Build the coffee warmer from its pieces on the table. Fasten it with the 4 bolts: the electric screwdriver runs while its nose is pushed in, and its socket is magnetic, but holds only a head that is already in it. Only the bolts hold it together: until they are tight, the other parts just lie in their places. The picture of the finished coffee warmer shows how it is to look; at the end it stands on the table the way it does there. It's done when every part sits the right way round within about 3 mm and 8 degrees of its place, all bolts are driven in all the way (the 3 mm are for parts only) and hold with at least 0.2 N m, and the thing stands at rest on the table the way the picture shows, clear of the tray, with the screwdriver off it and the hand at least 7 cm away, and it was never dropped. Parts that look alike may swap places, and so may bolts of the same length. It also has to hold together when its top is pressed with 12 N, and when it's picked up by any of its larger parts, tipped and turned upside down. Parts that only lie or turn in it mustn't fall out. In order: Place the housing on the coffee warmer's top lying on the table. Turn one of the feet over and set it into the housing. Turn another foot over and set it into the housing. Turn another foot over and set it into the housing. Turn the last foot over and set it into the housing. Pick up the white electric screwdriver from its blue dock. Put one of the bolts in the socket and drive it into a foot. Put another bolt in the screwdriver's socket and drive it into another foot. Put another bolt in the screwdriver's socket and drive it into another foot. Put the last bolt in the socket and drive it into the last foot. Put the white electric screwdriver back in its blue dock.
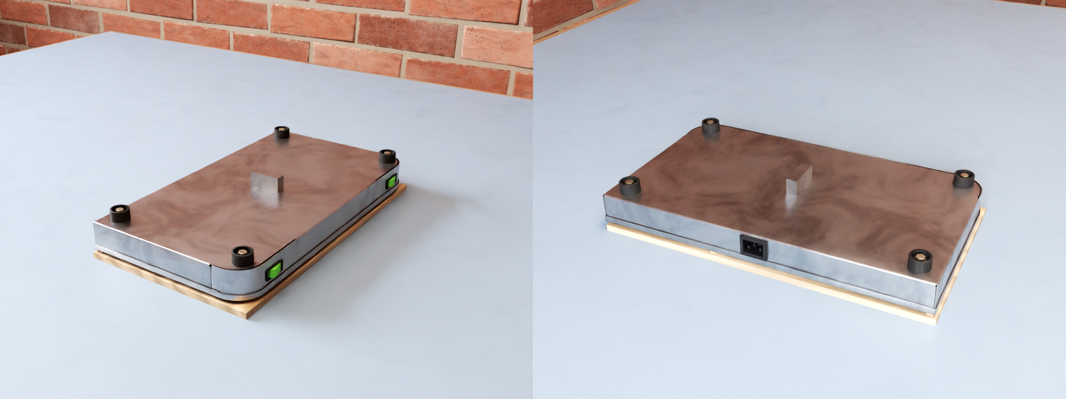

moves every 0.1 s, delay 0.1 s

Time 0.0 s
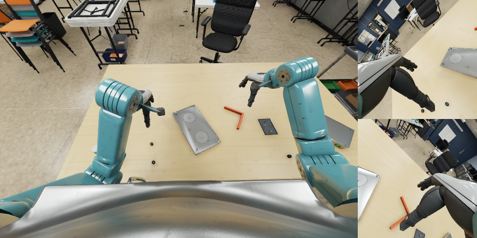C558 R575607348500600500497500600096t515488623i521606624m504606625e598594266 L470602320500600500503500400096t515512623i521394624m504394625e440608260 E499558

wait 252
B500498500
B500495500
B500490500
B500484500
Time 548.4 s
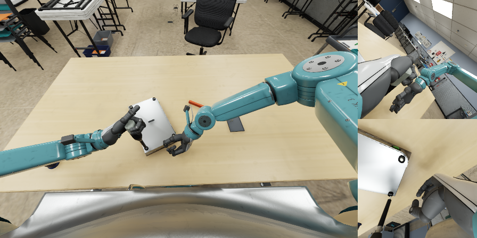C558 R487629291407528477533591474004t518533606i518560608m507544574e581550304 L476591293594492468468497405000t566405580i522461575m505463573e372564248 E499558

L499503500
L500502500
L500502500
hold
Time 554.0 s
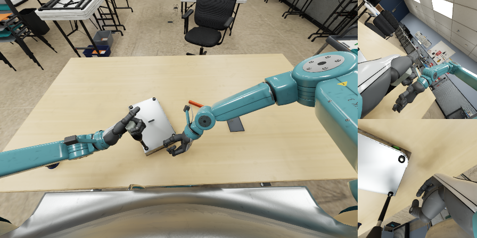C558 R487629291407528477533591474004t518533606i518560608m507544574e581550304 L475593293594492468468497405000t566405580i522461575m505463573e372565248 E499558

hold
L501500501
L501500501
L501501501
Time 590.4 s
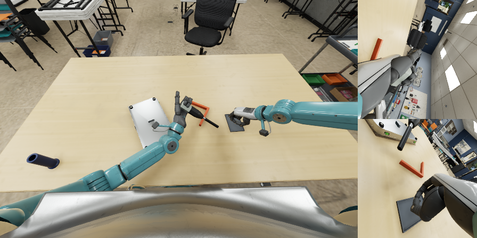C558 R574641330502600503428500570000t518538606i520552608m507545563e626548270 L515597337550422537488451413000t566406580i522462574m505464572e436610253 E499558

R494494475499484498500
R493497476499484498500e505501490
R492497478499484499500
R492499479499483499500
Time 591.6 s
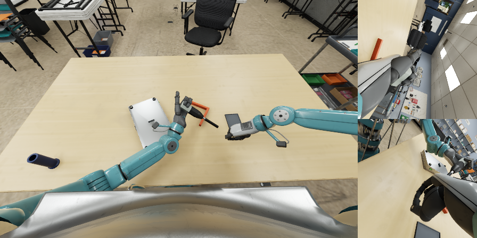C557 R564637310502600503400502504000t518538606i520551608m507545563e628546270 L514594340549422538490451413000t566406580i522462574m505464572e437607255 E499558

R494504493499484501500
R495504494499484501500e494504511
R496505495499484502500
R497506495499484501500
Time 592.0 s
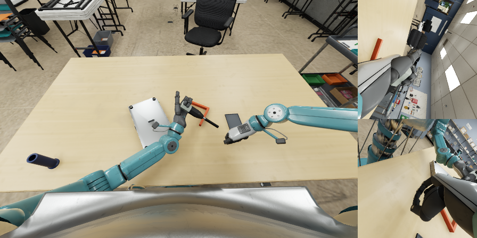C558 R562642304500600502402500482000t518538606i520552608m507545563e626551269 L515597337550422537488451414000t566406580i522462574m505464572e436610253 E499558

R498507494499484501500
R498507494499484501500t501504498
R499508494499484501500
R500509494499485501500
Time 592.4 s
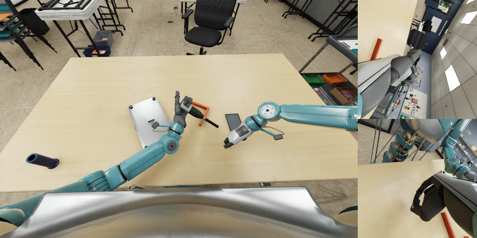C558 R561644301497600501409498460000t518538606i520552608m507545563e623554273 L515597337550422537488451414000t566406580i522462574m505464572e436610253 E499558

R500511494499486501500e489505511
R500511494498487500500
R501511495499489500500
R501511496499491500500
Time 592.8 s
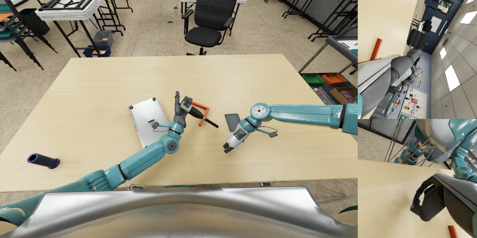C557 R561647302496600498420496441000t518539606i520552608m507545563e618554282 L514594340549422538490451413000t566406580i522462574m505464572e437607255 E499558

R501510497499493500500
R500510498500495500500
R500509498500496500500
R500507499
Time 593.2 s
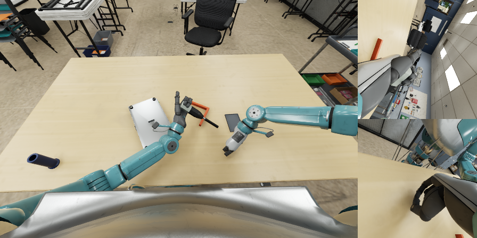C557 R561651301496600497426495433000t518539606i520552608m507545563e616557284 L514594340549422538490451413000t566406580i522462574m505464572e437607255 E499558

R500504500
R501503500
hold
hold
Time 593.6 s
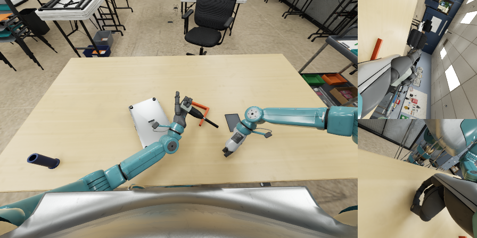C557 R561653301496600497426495432000t518539606i520552608m507545563e615559284 L514594340549422538490451413000t566406580i522462574m505464572e437607255 E499558

Rt501503499
hold
hold
hold
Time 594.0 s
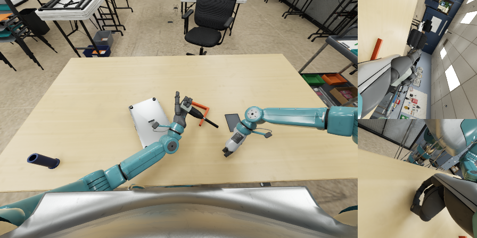C557 R561653301496600497426495433000t518539606i520552608m507545563e615559284 L514594340549422538490451413000t566406580i522462574m505464572e437607255 E499558

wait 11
Ri500495496
hold
hold
hold
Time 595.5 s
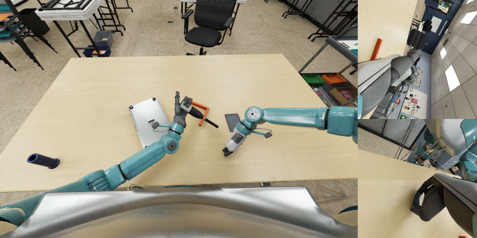C557 R561653301497600497426495433000t518538606i519552608m507545563e615559284 L514594340549422538490451413000t566406580i522462574m505464572e437607255 E499558

hold
hold
hold
hold
hold
hold
Rt500503499
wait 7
Rt500501499i501497498
Rt500501500i500499500
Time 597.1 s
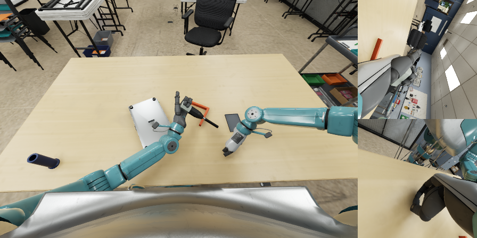C557 R561653301496600497426495433000t518538606i519552608m507545563e615559284 L514594340549422538490451413000t566406580i522462574m505464572e437607255 E499558

Rt500499500i500501500
Rt500498500i499502500
Rt500497500i500503500
Rt500496500i499504500
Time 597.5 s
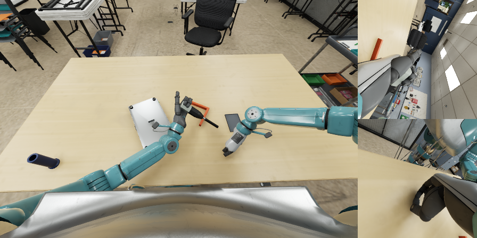C557 R561653301496600497426495433000t518538606i519552608m507545563e615559284 L514594340549422538490451413000t566406580i522462574m505464572e437607255 E499558

Rt500495501i499507500m500499505
Rt499498500i499506500m500499506
Rm500500506
Rm499500506
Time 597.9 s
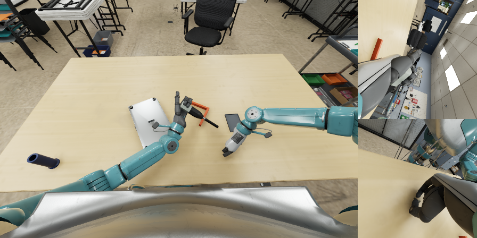C557 R561653301496600497426495433004t518533606i518559608m507544566e615559284 L514594340549422538490451413000t566406580i522462574m505464572e437607255 E499558

R500499500m499500506
R500497500m500499504
R500494501m500500502
R500489501500501500500m500500501
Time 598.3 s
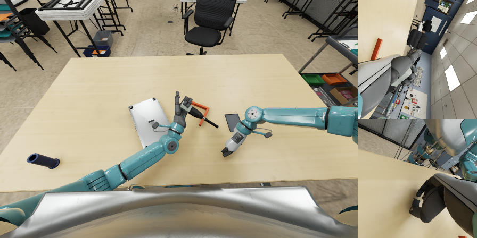C557 R561652301496600497426495433004t518534606i518561608m506543573e615558284 L514594340549422538490451413000t566406580i522462574m505464572e437607255 E499558

R500485502499503500500
R501482504497506499500m500500501
R501481507496509498500
R501481508495513497500
